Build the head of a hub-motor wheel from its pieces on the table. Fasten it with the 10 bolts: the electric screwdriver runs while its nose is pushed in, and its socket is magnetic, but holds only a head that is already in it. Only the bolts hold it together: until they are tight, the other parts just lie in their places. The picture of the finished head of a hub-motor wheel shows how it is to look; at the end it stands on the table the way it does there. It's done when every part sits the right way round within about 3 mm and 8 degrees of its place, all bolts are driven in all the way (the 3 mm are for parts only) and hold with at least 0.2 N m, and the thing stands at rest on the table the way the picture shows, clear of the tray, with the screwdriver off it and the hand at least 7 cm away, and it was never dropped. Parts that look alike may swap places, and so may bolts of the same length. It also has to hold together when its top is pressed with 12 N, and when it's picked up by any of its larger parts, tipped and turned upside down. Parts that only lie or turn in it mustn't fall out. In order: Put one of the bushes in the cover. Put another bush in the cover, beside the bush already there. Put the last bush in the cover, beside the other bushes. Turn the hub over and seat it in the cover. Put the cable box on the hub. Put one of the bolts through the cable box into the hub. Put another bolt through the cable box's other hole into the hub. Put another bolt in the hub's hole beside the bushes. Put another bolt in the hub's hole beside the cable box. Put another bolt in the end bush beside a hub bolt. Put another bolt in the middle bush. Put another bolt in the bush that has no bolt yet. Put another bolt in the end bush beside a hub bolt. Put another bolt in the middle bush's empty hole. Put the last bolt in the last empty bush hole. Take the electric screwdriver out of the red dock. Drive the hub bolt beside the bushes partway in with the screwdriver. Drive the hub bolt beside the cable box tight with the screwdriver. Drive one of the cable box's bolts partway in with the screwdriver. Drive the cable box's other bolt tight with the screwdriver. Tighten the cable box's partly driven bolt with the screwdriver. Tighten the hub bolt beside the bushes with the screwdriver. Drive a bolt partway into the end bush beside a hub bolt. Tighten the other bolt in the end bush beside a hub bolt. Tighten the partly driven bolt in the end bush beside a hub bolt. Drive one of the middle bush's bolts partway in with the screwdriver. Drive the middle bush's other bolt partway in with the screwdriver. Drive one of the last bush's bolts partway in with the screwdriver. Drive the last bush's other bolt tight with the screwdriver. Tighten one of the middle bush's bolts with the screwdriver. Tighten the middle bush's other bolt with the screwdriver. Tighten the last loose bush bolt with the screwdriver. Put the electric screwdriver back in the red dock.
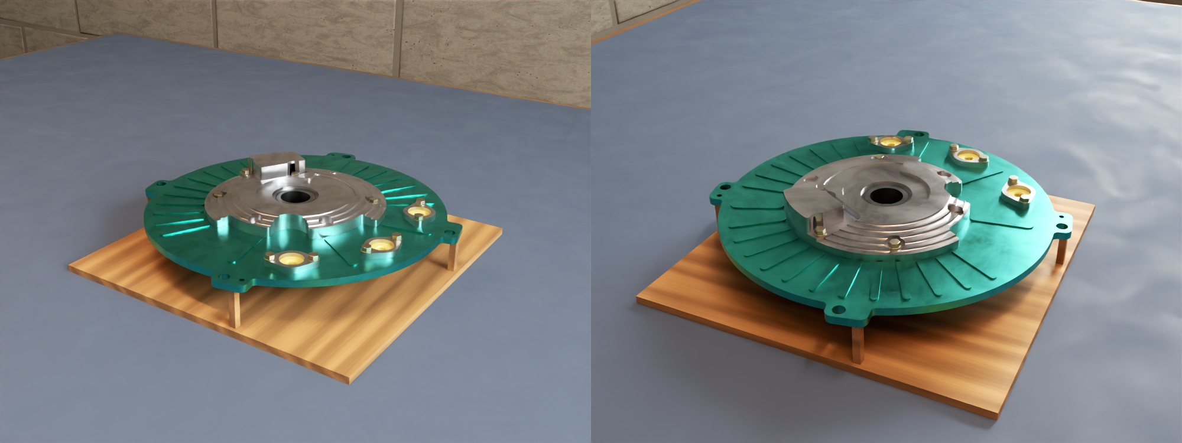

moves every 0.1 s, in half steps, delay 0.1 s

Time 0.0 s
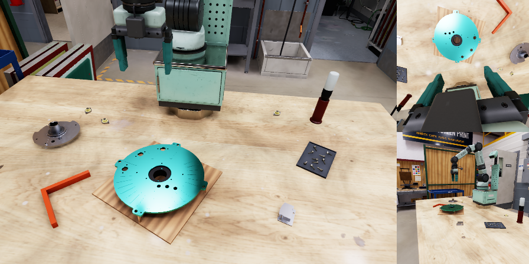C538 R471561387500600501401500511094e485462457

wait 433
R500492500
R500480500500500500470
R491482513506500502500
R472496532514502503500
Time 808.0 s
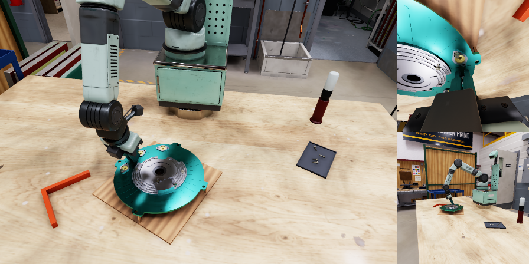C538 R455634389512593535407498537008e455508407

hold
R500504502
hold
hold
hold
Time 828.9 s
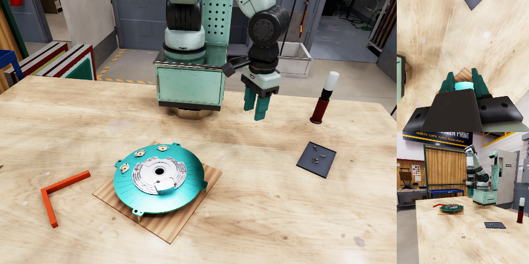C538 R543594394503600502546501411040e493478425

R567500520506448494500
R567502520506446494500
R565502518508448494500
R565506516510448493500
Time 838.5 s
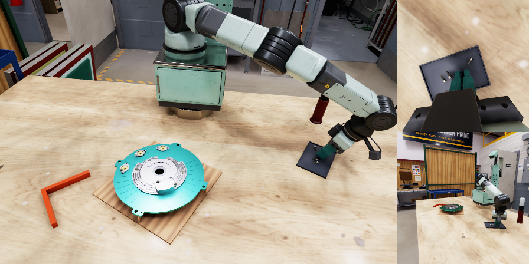C538 R610644407472593526569500572008e554558416

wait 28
R500496500
R498482500
R492470498500506500500
R477468489496522496500
R461472482492538492500
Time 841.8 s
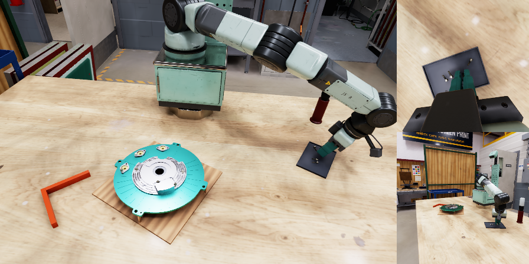C538 R609641407473593526570501571008e553554414

R449480479489546491500
R443488477487552491500
R443490477488552493500
R440490474486552495500
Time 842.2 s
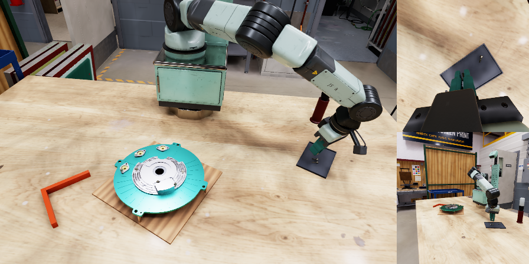C538 R599637403487596524589501545008e537540403

R440492474486552497500
R440492474486552499500
R436492474488554499500
R434492476490554501500
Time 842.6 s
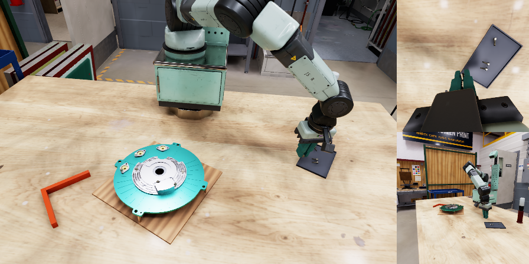C538 R586635397498599516600501507008e524526399

R434492476492554502500e460456502
R434492474494556502500
R436492474498554502500
R434492474500554500500
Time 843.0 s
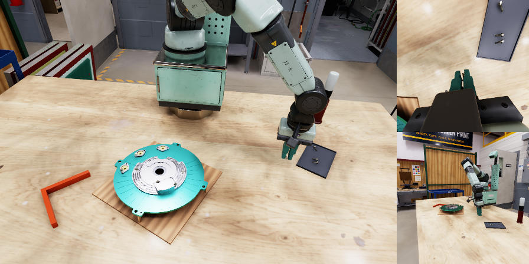C538 R571633392503600509594501466008e515515400

R434492476500554500500
R438492476500554500500
R438490476500554500500
R436490474500554500500
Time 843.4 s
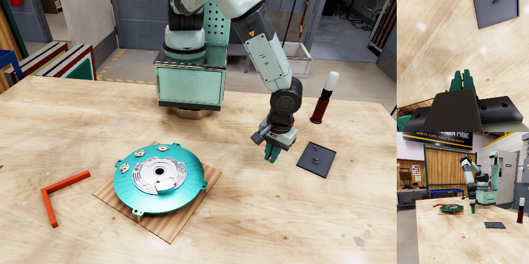C538 R557631387506600507572500431008e507508401

R436492476500554502500
R432492474500554502500
R434490474500554500500
R432488474500554500500
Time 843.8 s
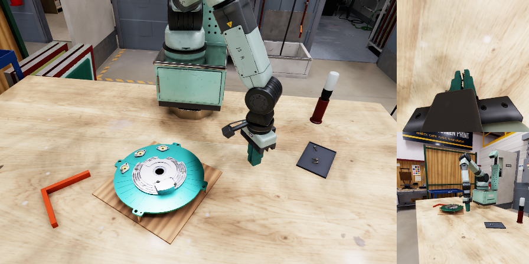C538 R543629382508600504538501408008e501502403

R434488476500554500500
R432490476500554500500
R434492474500554500500
R432492476500554498500
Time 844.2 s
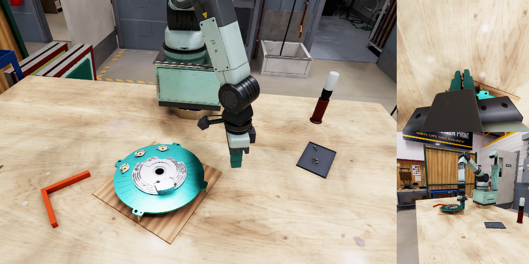C538 R529627376509600500497500400008e494498406

R432490476500554496500
R436490476498554494500
R436492474496554492500
R438492474494552492500
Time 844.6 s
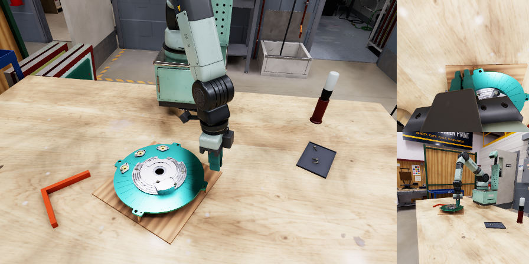C538 R514625371511599495457500410008e486495408

R436490472491552490500
R438490474489552489500
R436492476489552489500
R438492476487550491500
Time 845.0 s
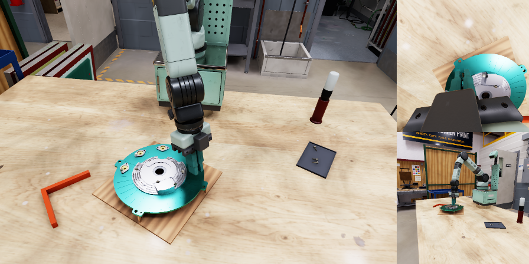C538 R501623366514598484425500434008e478493410

R443492477488546493500
R449494479488540495500
R453498483490536497500
R461504486492530498500
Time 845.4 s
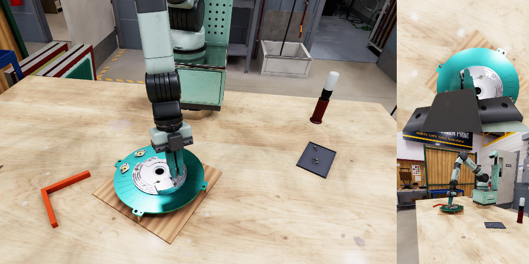C538 R488622361512595470407500464008e473492412

R471516490494520498500
R482524493496512498500
R492524494498506500500
R500518498
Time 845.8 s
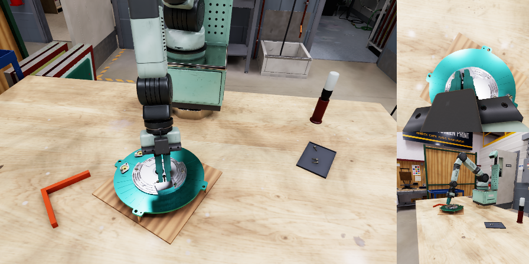C538 R481624358508593464402501480008e472494411

R502508500
hold
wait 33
R500502500
hold
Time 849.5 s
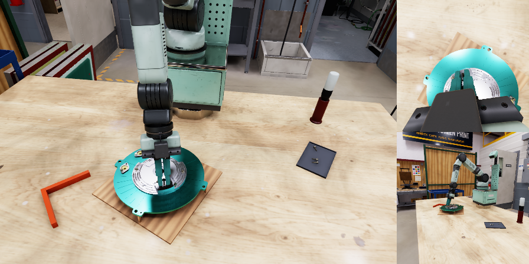C538 R481627358507593464402500481008e473496409

R500504500
R500504500
R500504500
R500504500
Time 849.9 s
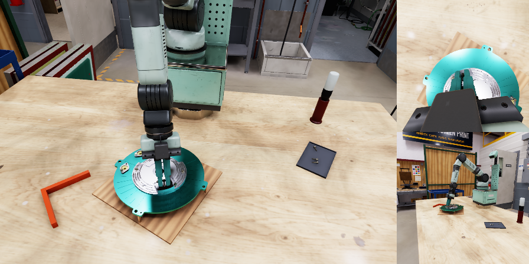C538 R481628358507593464402500481008e473497409

R500504500
R500504500
R500504500
R500504500
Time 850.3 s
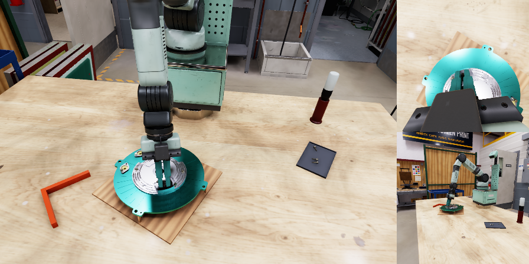C538 R481628358507593464402500481008e473497408

hold
R500500500
hold
hold
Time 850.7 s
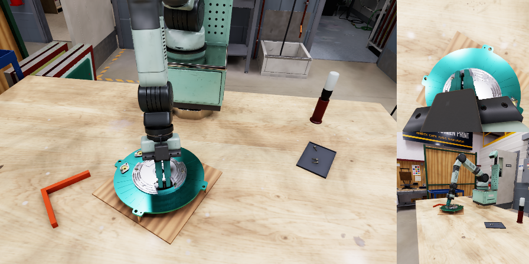C538 R481629358507593464402500481008e473497408

hold
hold
hold
hold
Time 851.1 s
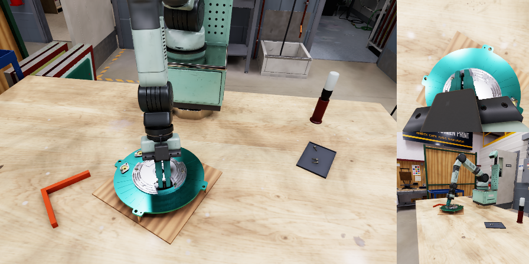C538 R481629358507593464402500481008e473497408

hold
hold
hold
hold
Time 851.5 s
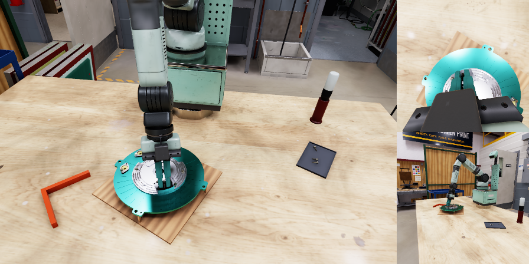C538 R481629358507593464402500481008e473497408

hold
hold
hold
hold
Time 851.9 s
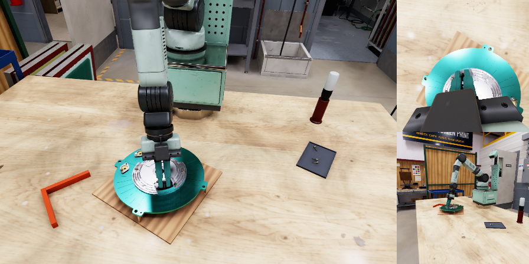C538 R481629358507593464402500481008e473497408

hold
hold
hold
R500500500500500500515
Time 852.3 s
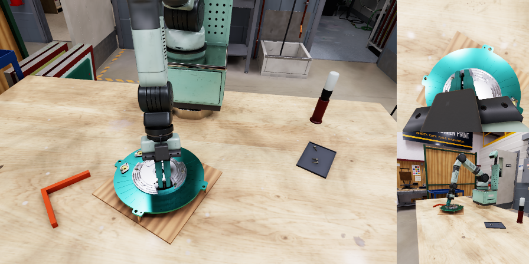C538 R481629358507593464402500481008e473497408

R500500500500500500504
hold
hold
R500500500498500498500
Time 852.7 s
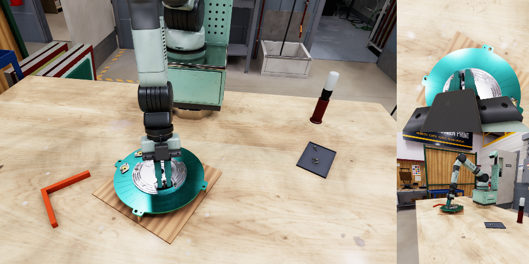C538 R481629358507593464402500481012e473497408

R500498500490500497500
R500496500482500497500
R502496500472500496500
R500496502463500492500
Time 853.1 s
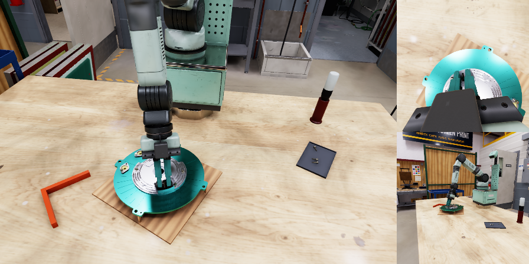C538 R481628358509590457402501481012e470498408

R500496502459500490500
R500494502457500491500
R500496502457500491500
R500496500461500492500
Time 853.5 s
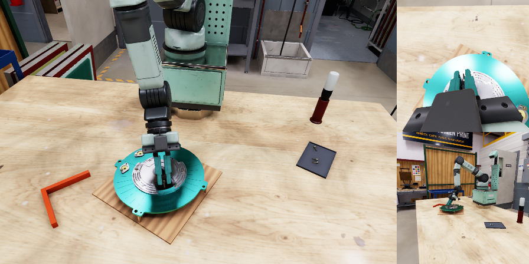C538 R482627358513573433402501481012e461504407

R500498500470500494500
R498500500476500495500
R498500500
hold
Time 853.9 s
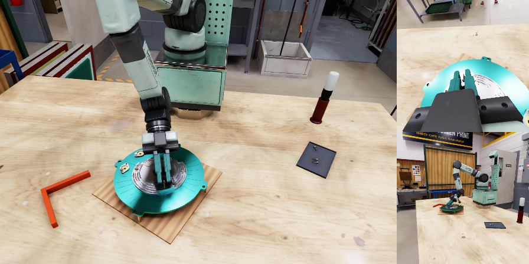C538 R481627358516555418402501481012e454515404

hold
R500500500
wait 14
R500500500500500500488
hold
hold
